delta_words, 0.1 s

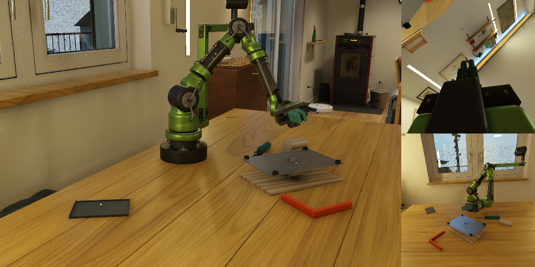R 300 282 1255, 13 -7 -99, 93 -33 15, 6. Camera 1244, 0 26 97, 100 -1 0

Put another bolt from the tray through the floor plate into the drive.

R left 14 down 11 away 12 tipaway 3 cw 7 tipleft 5 close 6
